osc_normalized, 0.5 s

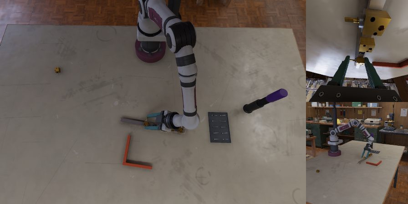R 420 -4 32, -11 -64 -77, 99 -17 0, 45. Camera 559 9 781, -30 1 -95, -1 100 1

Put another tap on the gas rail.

[0.000, 0.000, 0.000, -0.005, -0.001, 0.000, -0.51]
